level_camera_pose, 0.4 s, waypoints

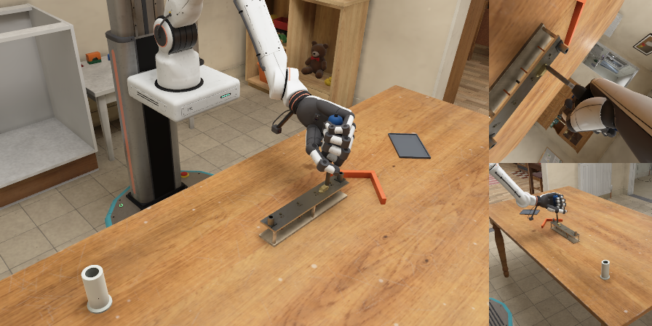R 200 545 825, -14 15 -98, 97 21 -11, 0, tips 49 92 145, 29 58 91, 8 55 94, -13 49 88, -29 46 85. Base. Camera 717, 1 55 84, 100 -1 0
R550636456486515402597521489000t500500500i500500500m500500500r500500500l500500500 B500500500

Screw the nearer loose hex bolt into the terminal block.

R551637456487518403597523491000t500501499i500509494m500510489r498508486l499508482
